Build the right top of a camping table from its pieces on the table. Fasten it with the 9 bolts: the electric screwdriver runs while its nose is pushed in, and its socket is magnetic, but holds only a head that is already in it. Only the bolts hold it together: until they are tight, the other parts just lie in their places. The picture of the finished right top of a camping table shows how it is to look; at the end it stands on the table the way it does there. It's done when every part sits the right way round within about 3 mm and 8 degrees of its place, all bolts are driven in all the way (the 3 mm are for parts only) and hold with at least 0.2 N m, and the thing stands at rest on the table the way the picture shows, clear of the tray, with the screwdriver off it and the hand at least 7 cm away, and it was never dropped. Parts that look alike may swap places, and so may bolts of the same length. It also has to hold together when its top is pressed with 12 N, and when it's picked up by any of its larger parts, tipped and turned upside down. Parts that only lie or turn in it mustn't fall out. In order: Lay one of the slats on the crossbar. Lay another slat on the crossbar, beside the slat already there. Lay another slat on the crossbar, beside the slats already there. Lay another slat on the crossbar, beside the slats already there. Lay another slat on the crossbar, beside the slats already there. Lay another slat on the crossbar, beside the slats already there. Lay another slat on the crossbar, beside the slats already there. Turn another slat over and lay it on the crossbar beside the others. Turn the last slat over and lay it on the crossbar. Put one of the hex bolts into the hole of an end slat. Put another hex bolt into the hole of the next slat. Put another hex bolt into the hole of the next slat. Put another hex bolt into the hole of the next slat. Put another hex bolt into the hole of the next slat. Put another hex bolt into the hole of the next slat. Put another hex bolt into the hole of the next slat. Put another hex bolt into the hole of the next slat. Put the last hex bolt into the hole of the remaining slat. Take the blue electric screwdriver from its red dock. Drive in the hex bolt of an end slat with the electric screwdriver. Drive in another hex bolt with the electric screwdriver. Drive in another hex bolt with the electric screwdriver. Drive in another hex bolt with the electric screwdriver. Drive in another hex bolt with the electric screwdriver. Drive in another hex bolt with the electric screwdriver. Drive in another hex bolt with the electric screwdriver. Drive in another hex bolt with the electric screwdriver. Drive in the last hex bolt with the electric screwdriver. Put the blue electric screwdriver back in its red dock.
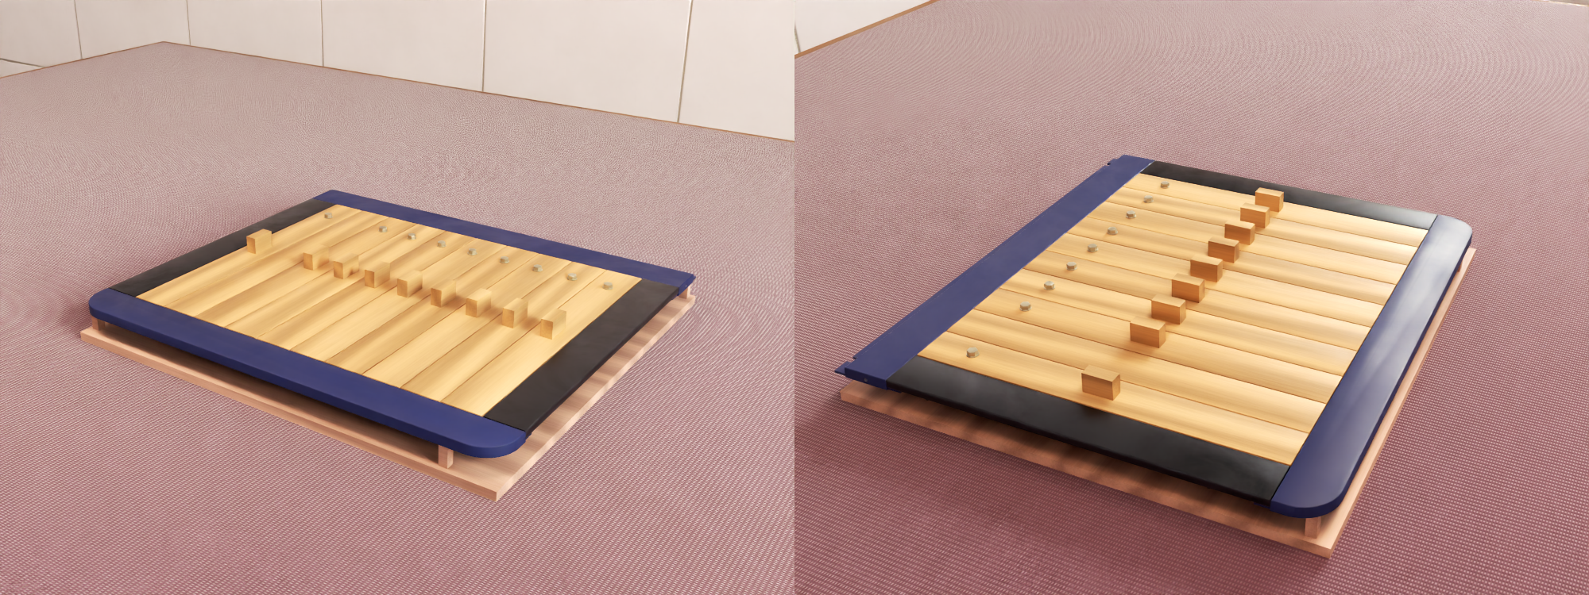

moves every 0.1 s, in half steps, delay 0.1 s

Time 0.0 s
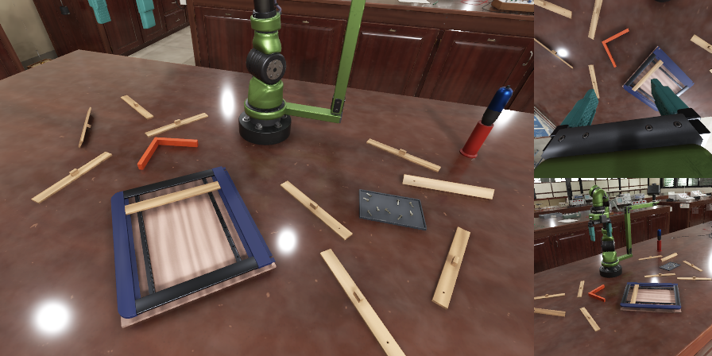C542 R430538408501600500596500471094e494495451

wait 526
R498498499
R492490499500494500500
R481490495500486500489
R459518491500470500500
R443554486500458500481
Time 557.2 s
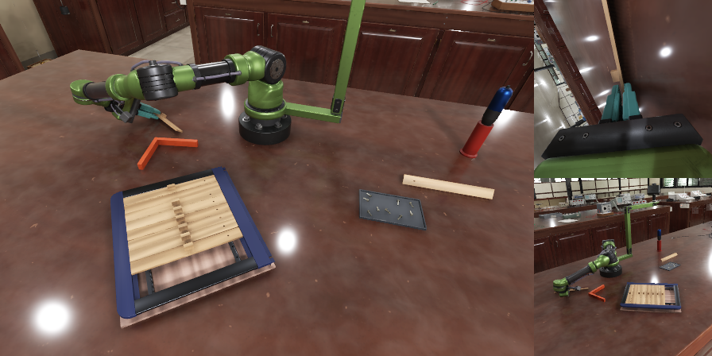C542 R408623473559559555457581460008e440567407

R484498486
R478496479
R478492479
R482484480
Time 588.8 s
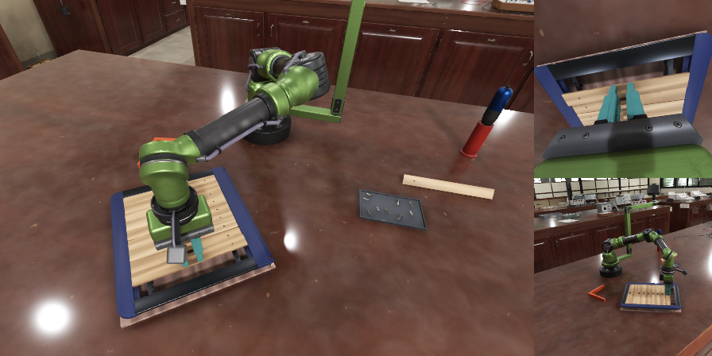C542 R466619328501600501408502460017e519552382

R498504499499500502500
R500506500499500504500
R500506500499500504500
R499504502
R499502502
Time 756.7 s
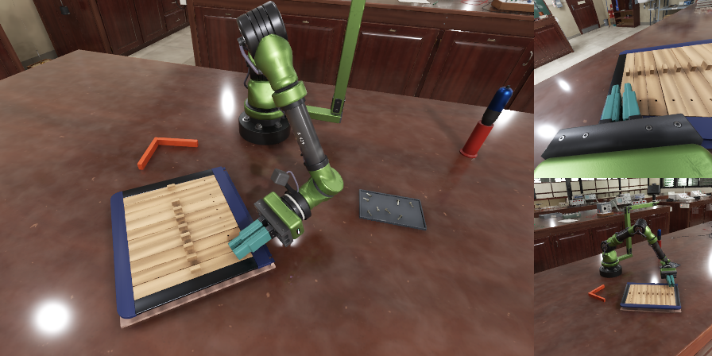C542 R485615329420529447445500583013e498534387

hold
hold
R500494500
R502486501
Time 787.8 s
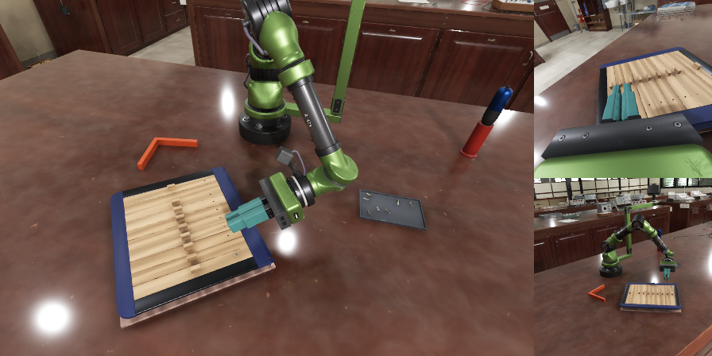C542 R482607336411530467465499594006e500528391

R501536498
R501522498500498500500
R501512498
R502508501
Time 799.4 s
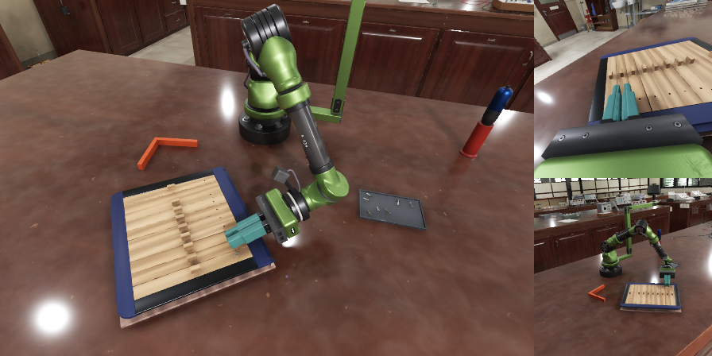C542 R482615336412529464462500593006e500535387

hold
hold
hold
hold
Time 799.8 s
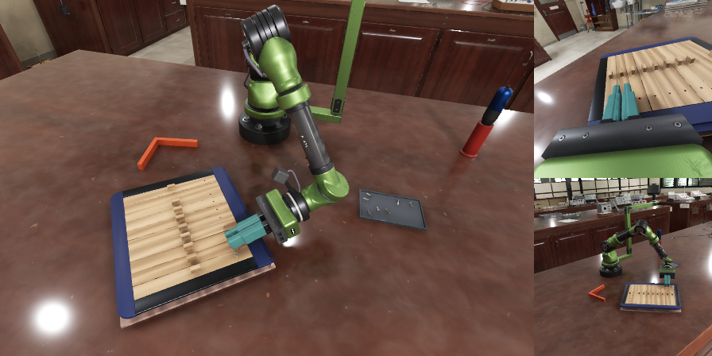C542 R482616335412529464462500593006e500536387

hold
hold
hold
hold
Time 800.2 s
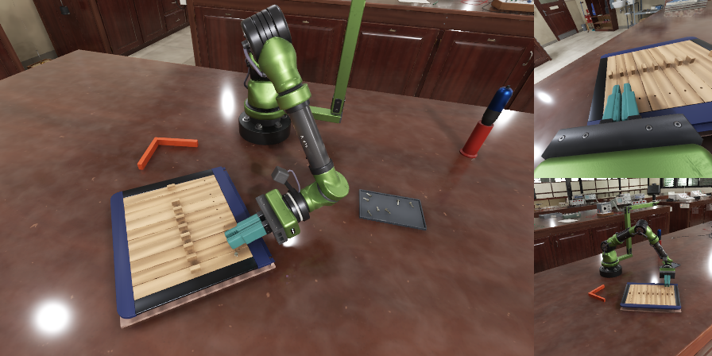C542 R482616336412529464462500593006e500536387

hold
hold
hold
hold
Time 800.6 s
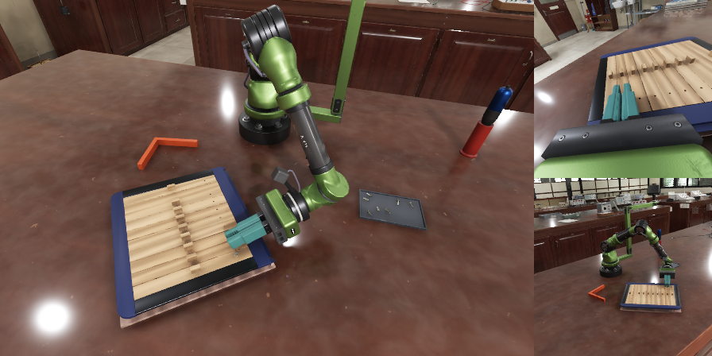C542 R482616336412529464462500593006e500536387

hold
hold
hold
hold
hold
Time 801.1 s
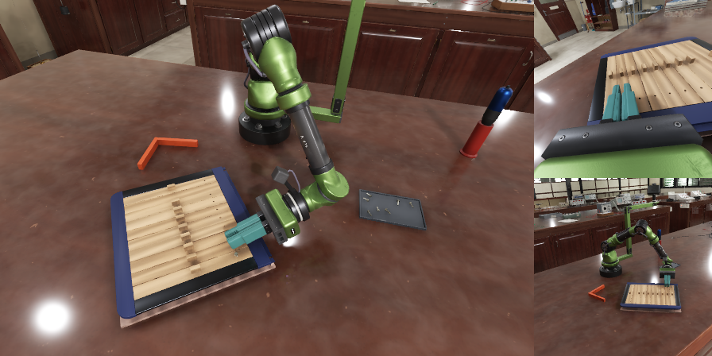C542 R482616336412529464462500593006e500536387

hold
hold
hold
hold
hold
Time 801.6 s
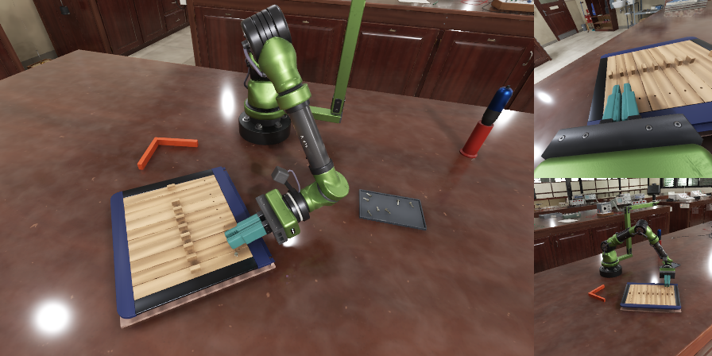C542 R482616336412529464462500593006e500536387

hold
hold
hold
hold
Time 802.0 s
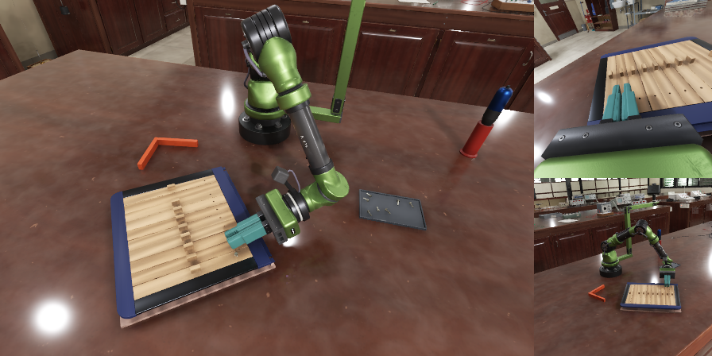C542 R482616336412529464462500593006e500536387

hold
hold
hold
hold
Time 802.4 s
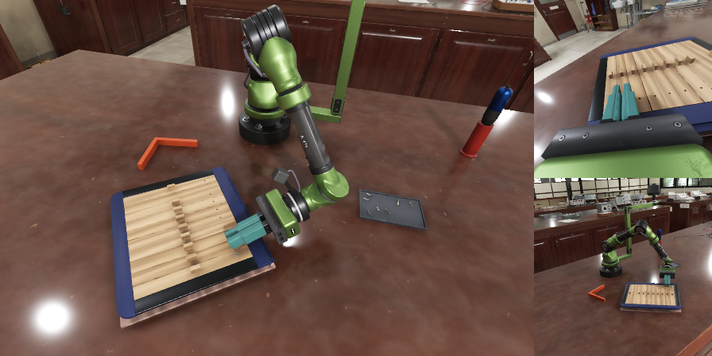C542 R482616336412529464462500593006e500536387

hold
hold
hold
hold
hold
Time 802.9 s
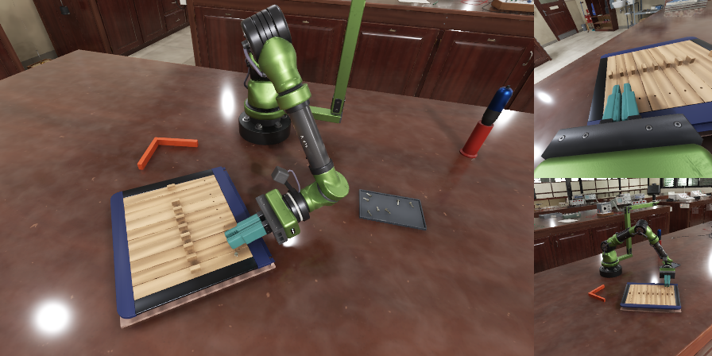C542 R482616336412529464462500593006e500536387

hold
hold
hold
hold
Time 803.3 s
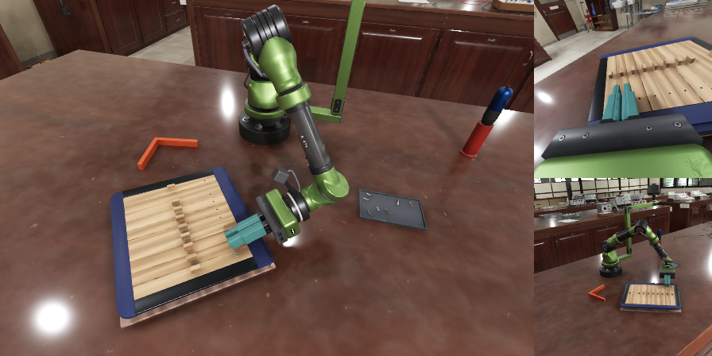C542 R482616336412529464462500593006e500536387

hold
hold
hold
hold
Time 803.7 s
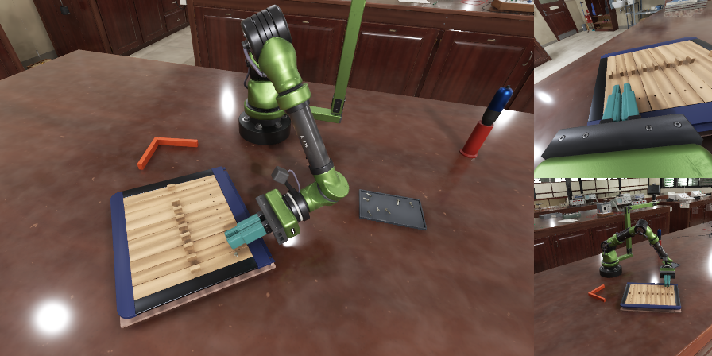C542 R482616336412529464462500593006e500536387

hold
hold
hold
hold
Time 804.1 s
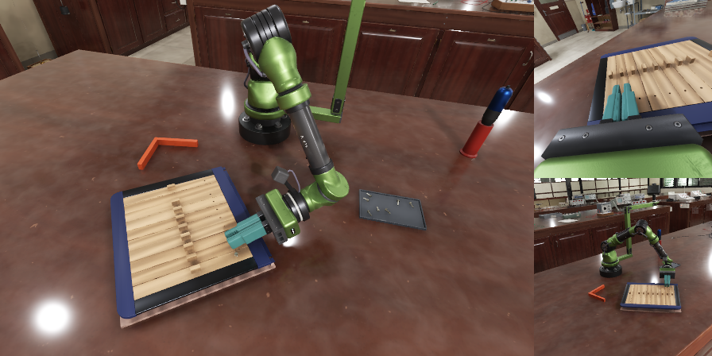C542 R482616336412529464462500593006e500536387

hold
hold
hold
hold
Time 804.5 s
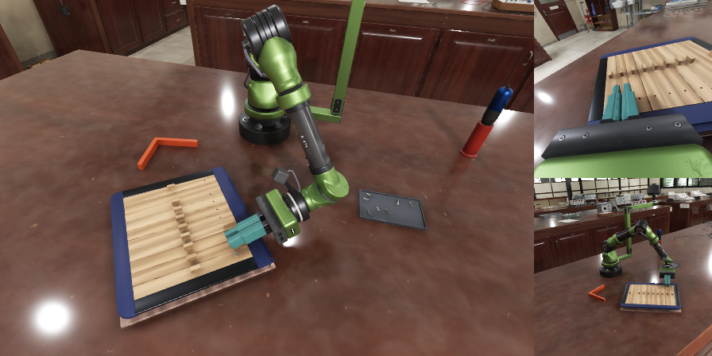C542 R482616336412529464462500593006e500536387

hold
hold
hold
hold
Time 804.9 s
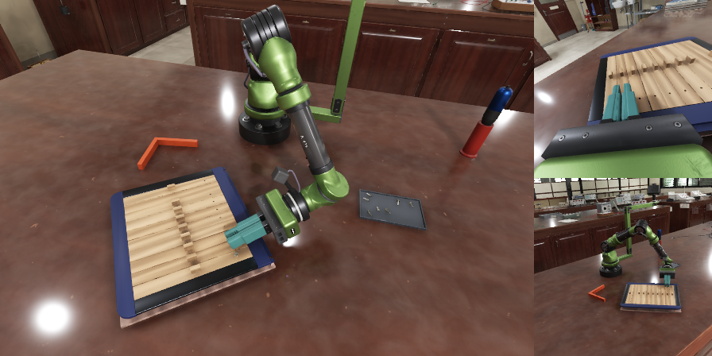C542 R482616336412529464462500593006e500536387

hold
hold
hold
hold
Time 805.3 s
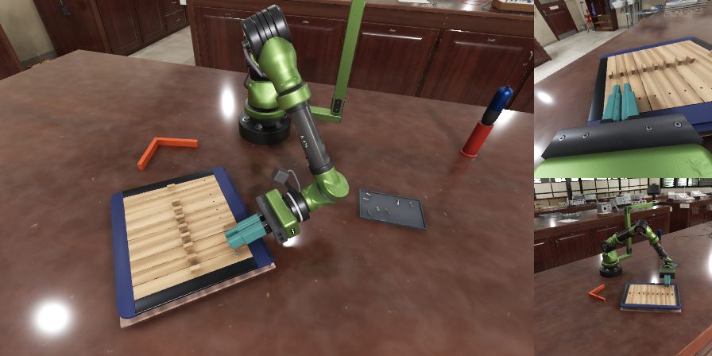C542 R482616336412529464462500593006e500536387

hold
hold
hold
hold
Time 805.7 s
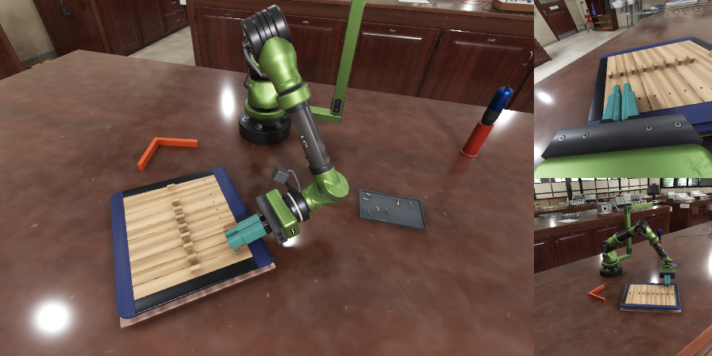C542 R482616336412529464462500593006e500536387

hold
hold
hold
hold
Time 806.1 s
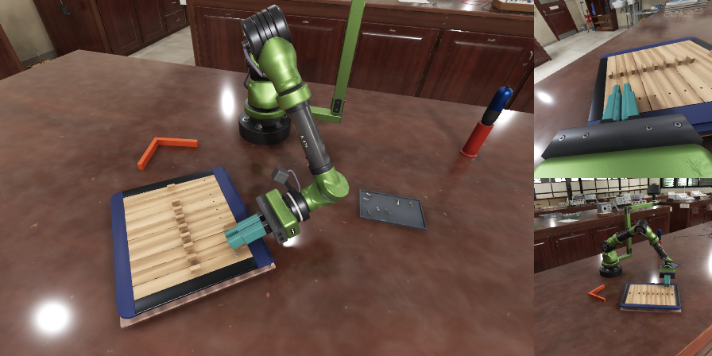C542 R482616336412529464462500593006e500536387

hold
hold
hold
hold
hold
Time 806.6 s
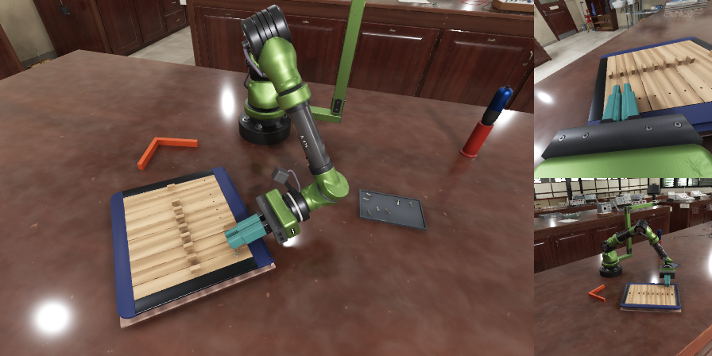C542 R482616336412529464462500593006e500536387

hold
hold
hold
hold
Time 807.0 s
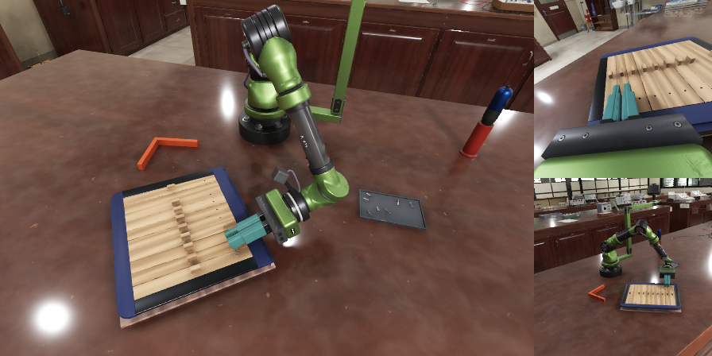C542 R482616336412529464462500593006e500536387

hold
hold
hold
hold
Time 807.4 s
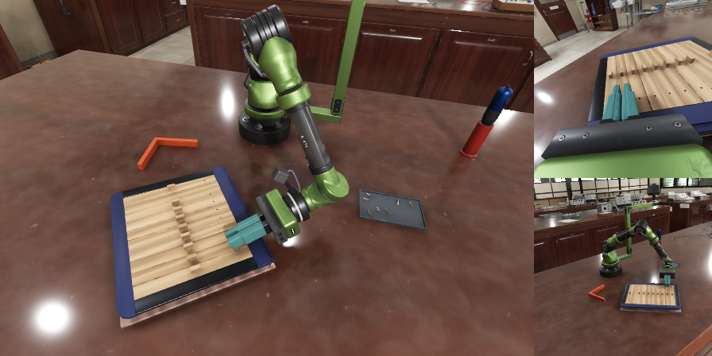C542 R482616336412529464462500593006e500536387

hold
hold
hold
hold
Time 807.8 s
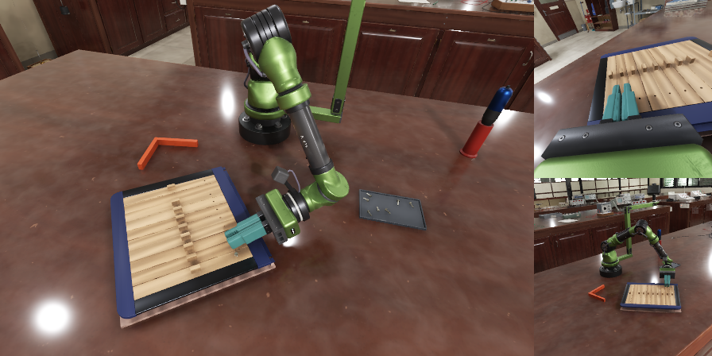C542 R482616336412529464462500593006e500536387

hold
hold
hold
hold
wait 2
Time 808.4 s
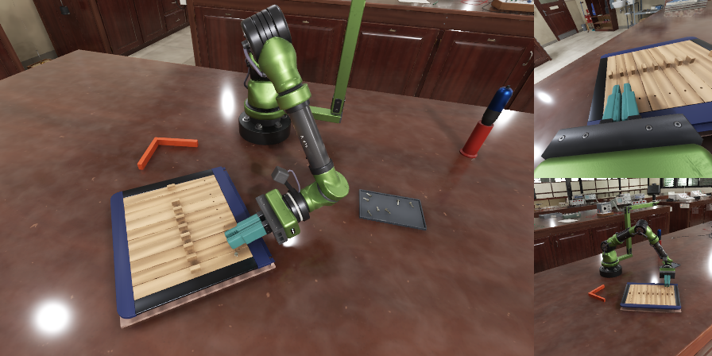C542 R482616336412529464462500593006e500536387

hold
hold
hold
hold
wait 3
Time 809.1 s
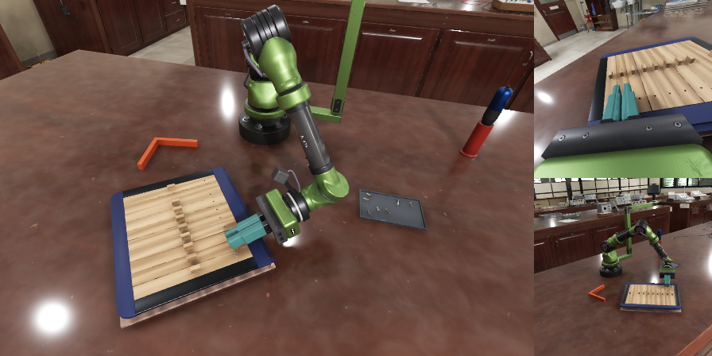C542 R482616336412529464462500593006e500536387

hold
hold
hold
hold
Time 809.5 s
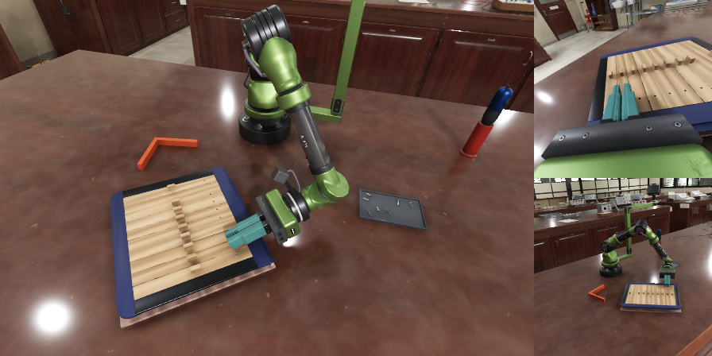C542 R482616336412529464462500593006e500536387

hold
hold
hold
hold
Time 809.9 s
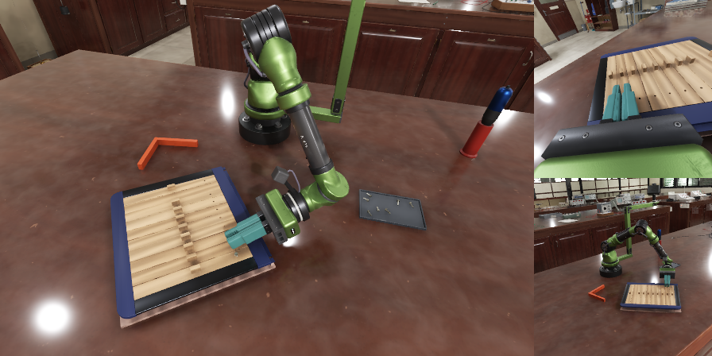C542 R482616336412529464462500593006e500536387

hold
hold
hold
hold
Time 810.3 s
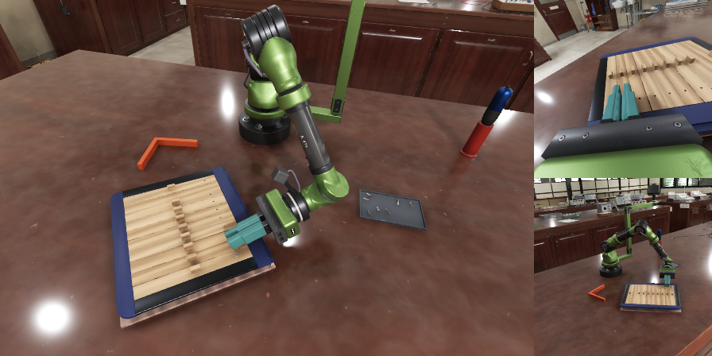C542 R482616336412529464462500593006e500536387

hold
hold
hold
hold
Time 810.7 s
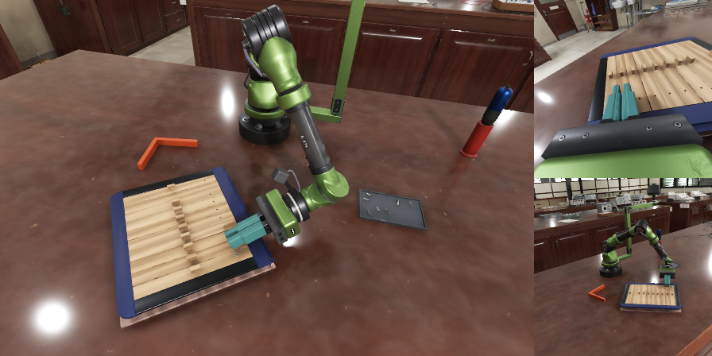C542 R482616336412529464462500593006e500536387

hold
hold
hold
hold
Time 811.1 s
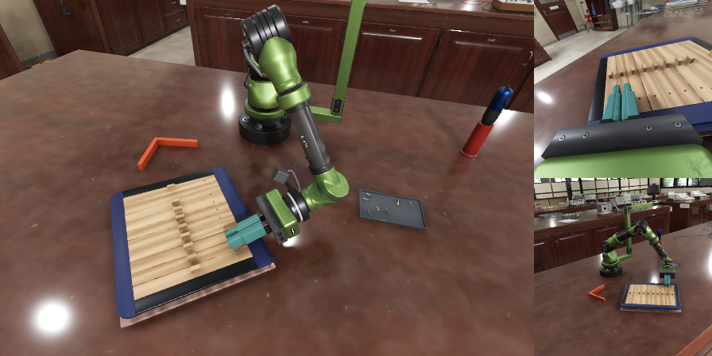C542 R482616336412529464462500593006e500536387

hold
hold
hold
hold
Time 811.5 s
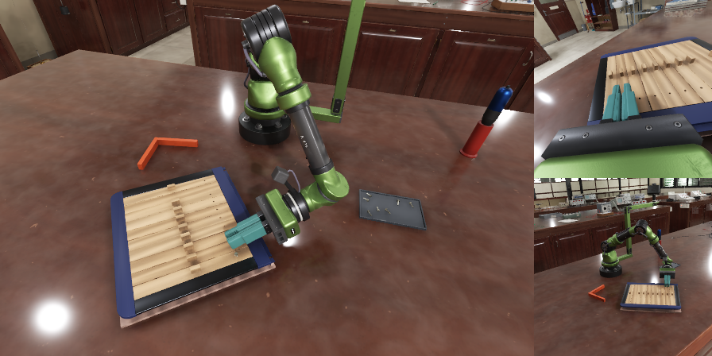C542 R482616336412529464462500593006e500536387

hold
hold
hold
hold
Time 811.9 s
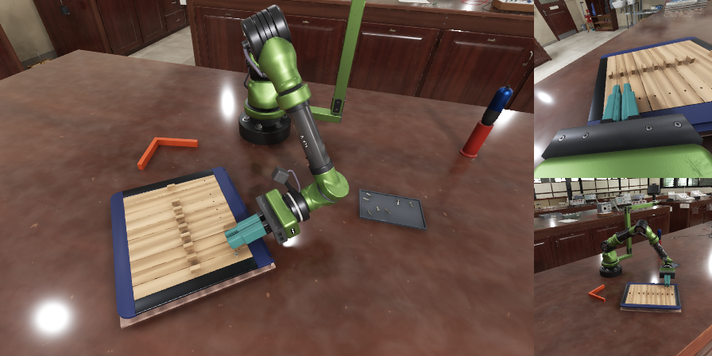C542 R482616336412529464462500593006e500536387

hold
hold
hold
hold
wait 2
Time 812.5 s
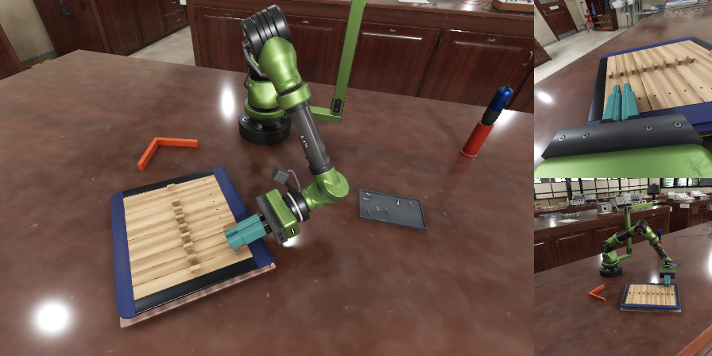C542 R482616336412529464462500593006e500536387

hold
hold
hold
hold
hold
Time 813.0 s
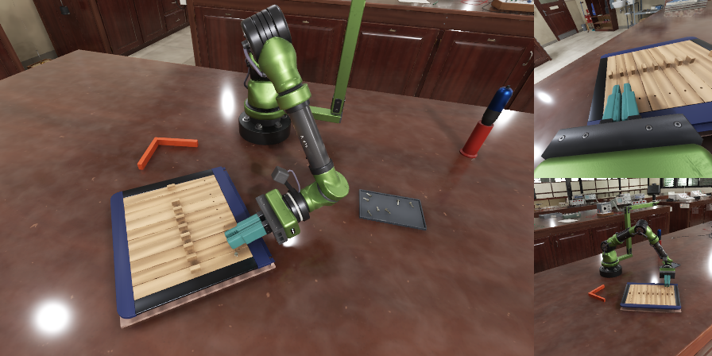C542 R482616336412529464462500593006e500536387

hold
hold
hold
R500500500500500500514
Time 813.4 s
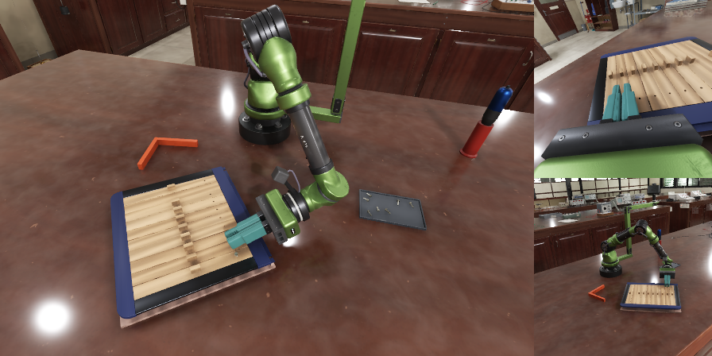C542 R482616336412529464462500593006e500536387

R500500500500500500505
hold
hold
hold
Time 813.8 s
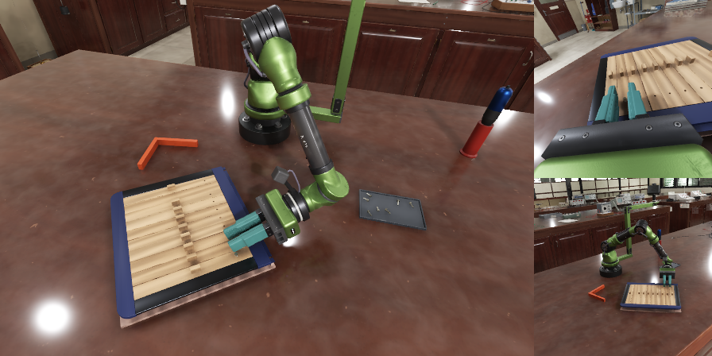C542 R482616336412529464462500593020e500536387

hold
hold
R500496500
R500490500
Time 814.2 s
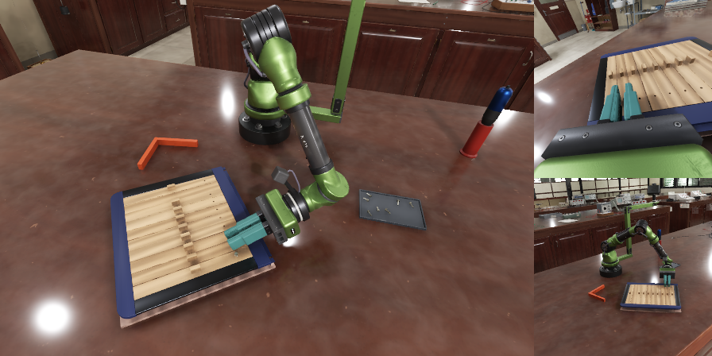C542 R482616336412529464462500593011e500536387

R499478502
R499462502
R510446508501496496500
R527436520504490489500e482438544
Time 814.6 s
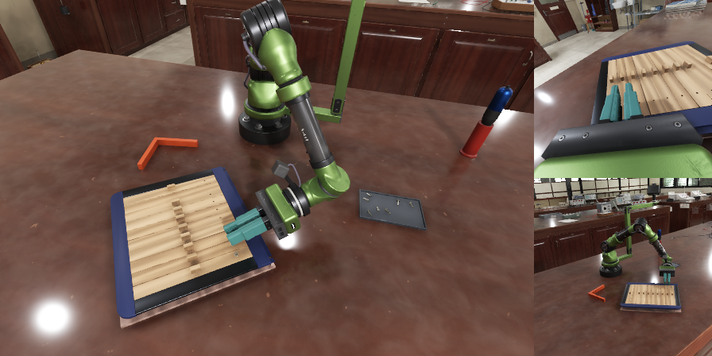C542 R482611336412529464462500592011e499532389

R551444536509482480500
R571464550515476471500
R583484558520472469500
R584498563522468470500e471458551
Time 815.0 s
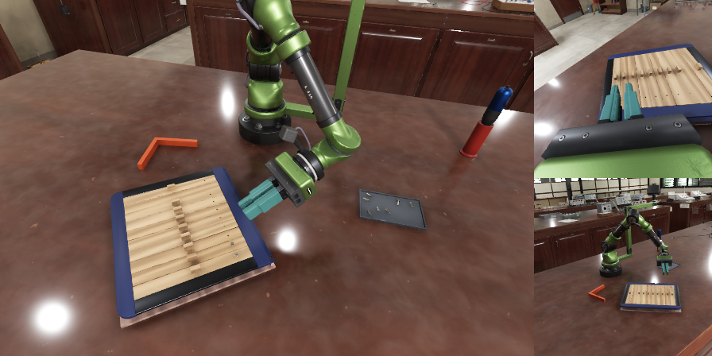C542 R492600343422544456451500587011e495518400

R589504560526468469500
R596508557528468470500
R603508551532466471500e480490520
R606508548533466474500
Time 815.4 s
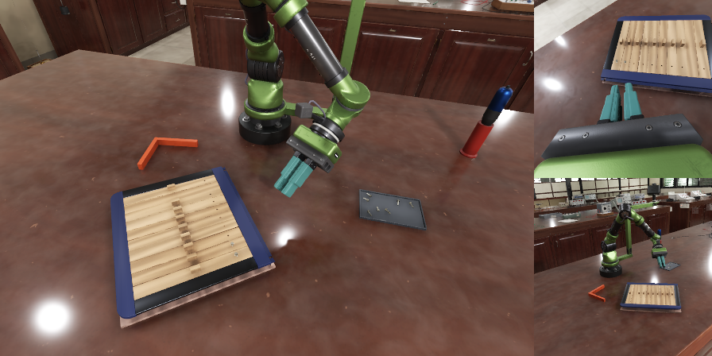C542 R511600356445567450432498573011e490510410

R608508542535466474500
R611510534536466477500e491524471
R613510524537466480500
R615510519538466484500
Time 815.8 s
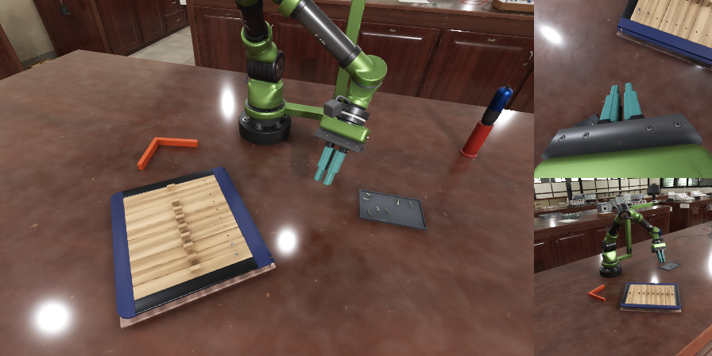C542 R533602365470586458415496553011e487512409

R616512515537466486500e532550442
R615516512538466489500
R598532511533470491500
R576554509525478494500
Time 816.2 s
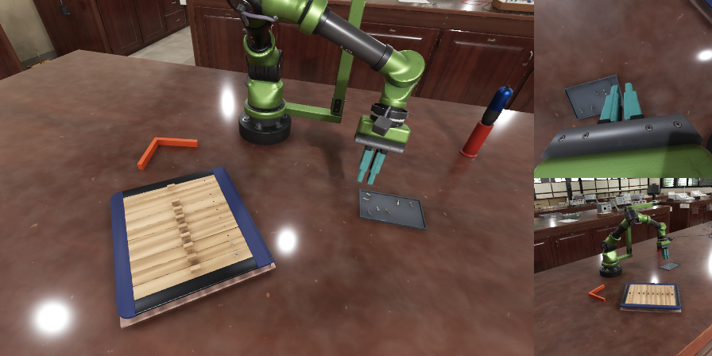C542 R558604368487597479404493529011e494522397

R545560506517486495500e532556460
R518552502
R504532500
R501514498500500500500
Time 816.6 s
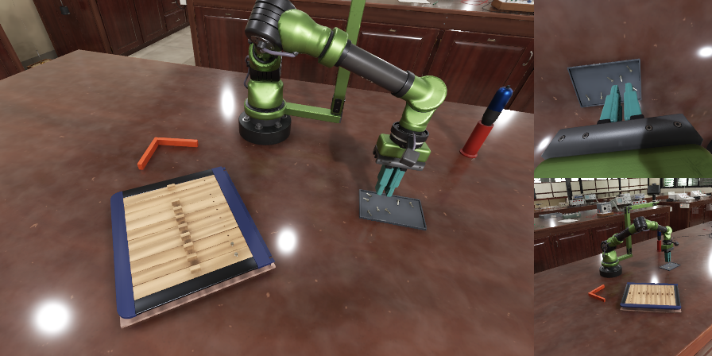C542 R569615369492599491402493516011e501532389

hold
hold
hold
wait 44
R500504496
